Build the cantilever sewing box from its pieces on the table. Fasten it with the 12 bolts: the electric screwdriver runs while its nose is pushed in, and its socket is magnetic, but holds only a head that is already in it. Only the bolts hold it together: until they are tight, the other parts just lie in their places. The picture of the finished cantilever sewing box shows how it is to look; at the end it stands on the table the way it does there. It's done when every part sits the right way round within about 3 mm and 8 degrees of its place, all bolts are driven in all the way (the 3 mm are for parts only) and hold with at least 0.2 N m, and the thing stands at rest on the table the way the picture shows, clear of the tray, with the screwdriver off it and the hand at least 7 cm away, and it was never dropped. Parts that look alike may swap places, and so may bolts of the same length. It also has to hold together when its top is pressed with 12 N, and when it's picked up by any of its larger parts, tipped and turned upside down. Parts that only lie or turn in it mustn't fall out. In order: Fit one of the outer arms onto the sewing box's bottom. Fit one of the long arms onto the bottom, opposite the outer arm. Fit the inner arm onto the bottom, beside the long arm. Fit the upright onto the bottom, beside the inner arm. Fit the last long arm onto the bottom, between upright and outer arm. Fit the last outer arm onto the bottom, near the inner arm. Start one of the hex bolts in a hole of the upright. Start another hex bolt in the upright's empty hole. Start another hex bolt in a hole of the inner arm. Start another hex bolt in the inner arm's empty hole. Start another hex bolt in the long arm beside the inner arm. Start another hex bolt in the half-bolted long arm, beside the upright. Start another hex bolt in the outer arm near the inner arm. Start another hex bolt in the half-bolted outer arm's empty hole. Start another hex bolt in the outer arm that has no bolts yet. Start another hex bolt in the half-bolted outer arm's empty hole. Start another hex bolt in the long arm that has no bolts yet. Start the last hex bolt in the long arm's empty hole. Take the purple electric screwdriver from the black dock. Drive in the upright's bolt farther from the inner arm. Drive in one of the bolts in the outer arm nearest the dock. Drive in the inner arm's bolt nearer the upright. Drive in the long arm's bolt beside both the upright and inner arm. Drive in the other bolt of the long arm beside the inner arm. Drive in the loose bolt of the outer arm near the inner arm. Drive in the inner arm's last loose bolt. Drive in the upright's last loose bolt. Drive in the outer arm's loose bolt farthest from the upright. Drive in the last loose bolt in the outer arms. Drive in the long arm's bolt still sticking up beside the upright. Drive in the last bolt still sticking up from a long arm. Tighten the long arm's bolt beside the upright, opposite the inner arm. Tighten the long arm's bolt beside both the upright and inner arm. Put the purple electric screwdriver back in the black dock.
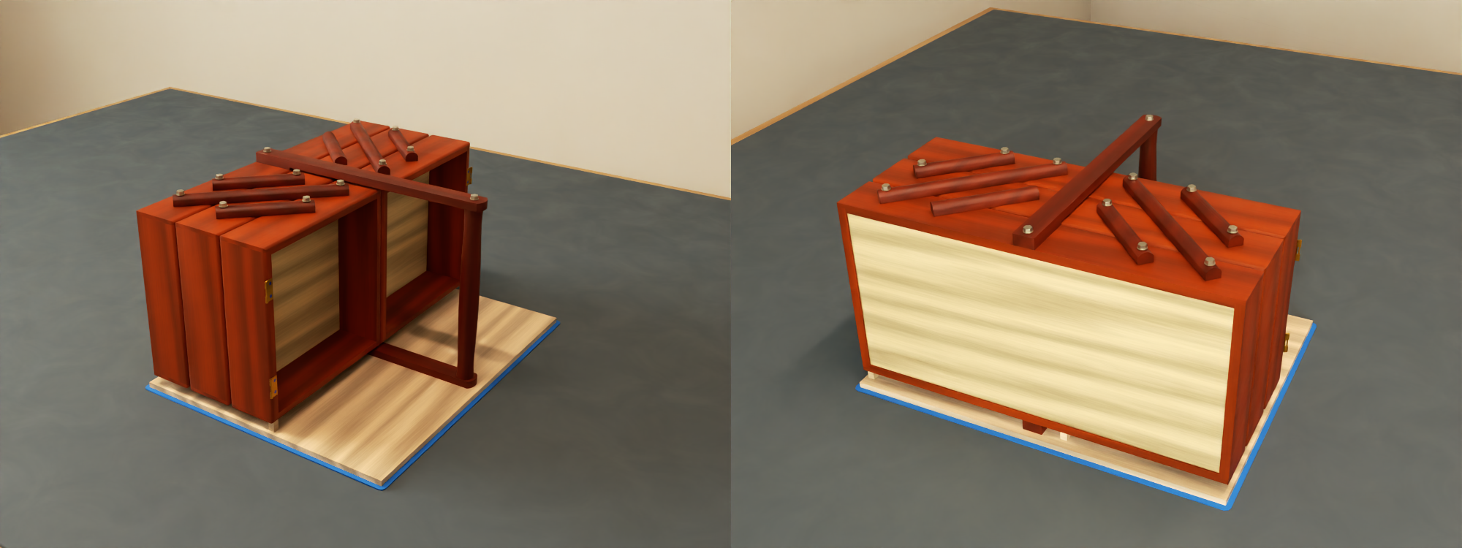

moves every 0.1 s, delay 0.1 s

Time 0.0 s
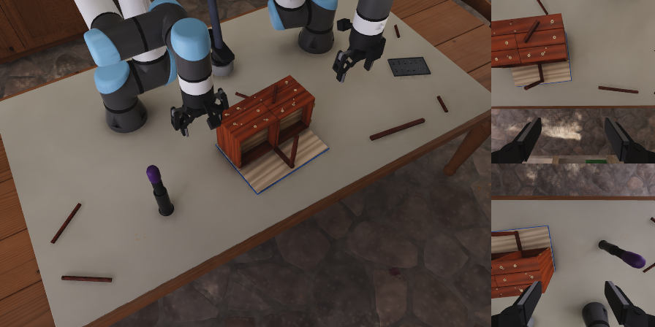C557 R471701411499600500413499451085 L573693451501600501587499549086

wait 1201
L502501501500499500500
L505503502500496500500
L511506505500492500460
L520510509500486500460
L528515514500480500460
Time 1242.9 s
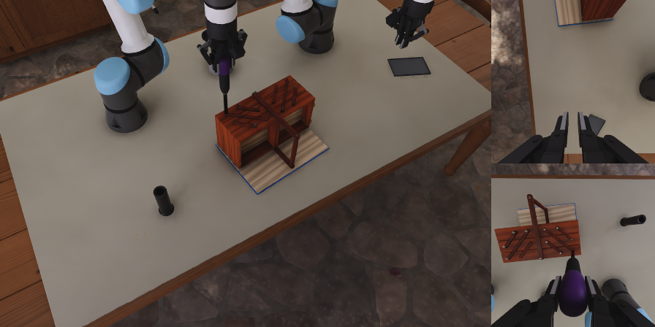C557 R484687453499600500413499450035 L619702495500600501451500587014

hold
hold
hold
hold
hold
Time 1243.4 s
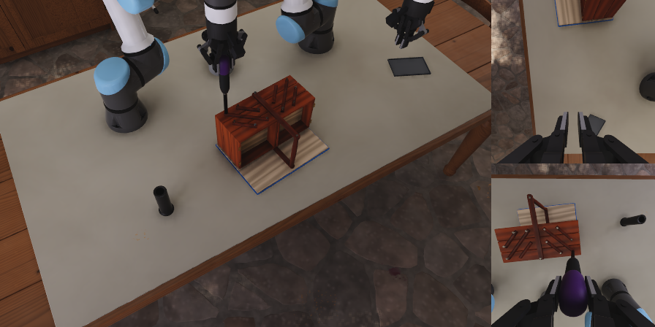C557 R484687453499600500413499450035 L619702495500600501451500587014

hold
hold
hold
hold
hold
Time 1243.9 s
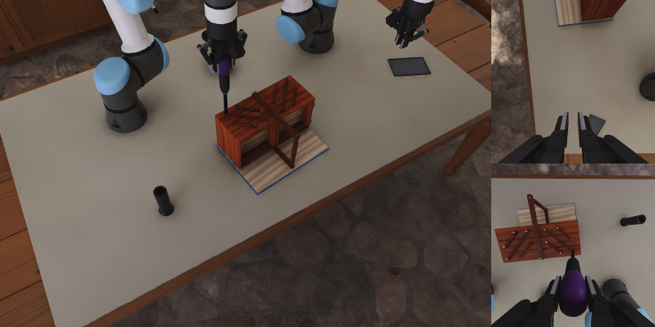C557 R484687453499600500413499450035 L619702495500600501451500587014

hold
hold
hold
hold
hold
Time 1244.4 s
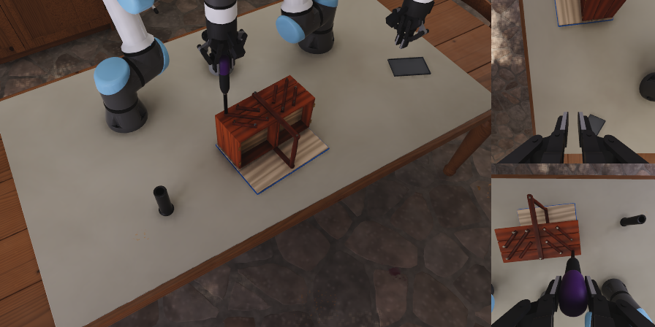C557 R484687453499600500413499450035 L619702495500600501451500587014

hold
hold
hold
R500502500
R500500500
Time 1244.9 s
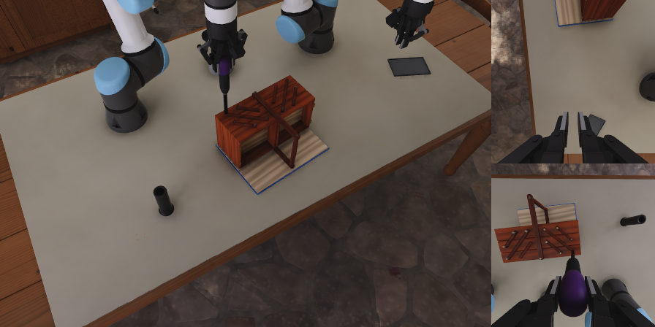C557 R484687453499600500413499450035 L619702495500600501451500587014

R500496500
R501491499
R503487495
R508485488
R513489482
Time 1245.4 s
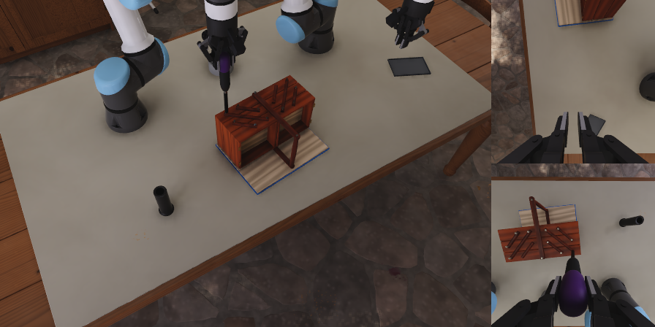C557 R485682451500600500413500450035 L619702495500600501451500587014

R515495480
R512499484
R506503491
R502503496
R501503499
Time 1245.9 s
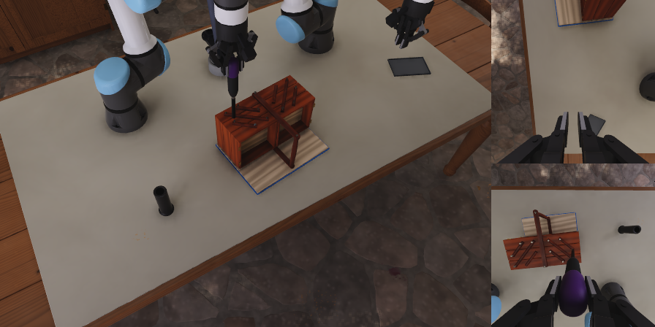C557 R491682444499600500413500450035 L619702495500600501451500587014

hold
R500501501
hold
hold
hold
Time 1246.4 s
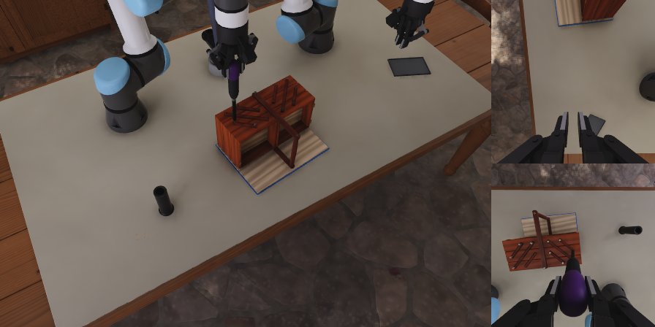C557 R491683444500600500413500450035 L619702495500600501451500587014

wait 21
R500500500
R500502500
R500504500
R500504500
R500504500
R500505500
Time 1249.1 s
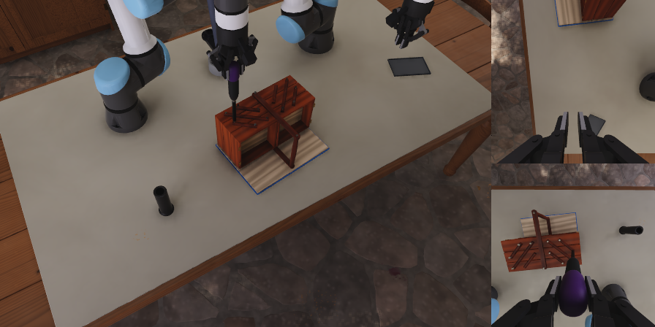C557 R491684444500600500413500450035 L619702495500600501451500587014

R500503500
hold
R500502500
R500503500
R500503500
R500503500
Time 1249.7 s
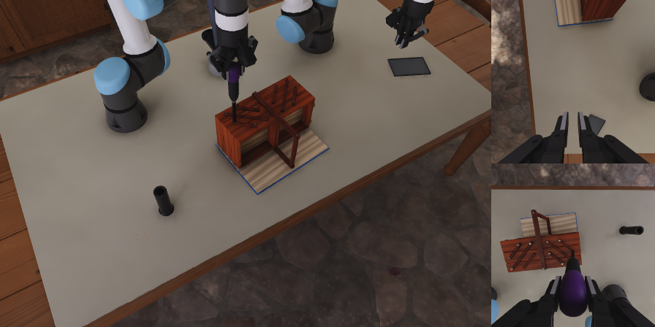C557 R491685444500600500413500450035 L619702495500600501451500587014

R500504500
hold
hold
hold
R500504500
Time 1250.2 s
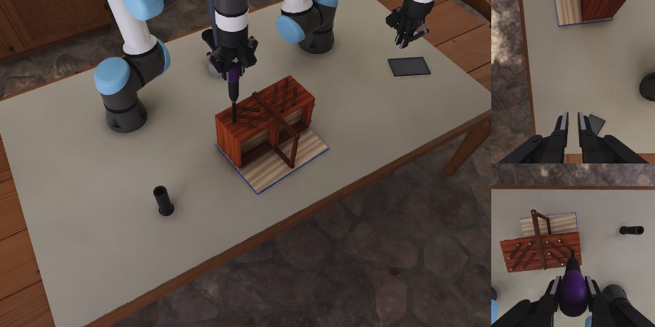C557 R491685444500600500413500450035 L619702495500600501451500587014

hold
hold
hold
R500504500
hold
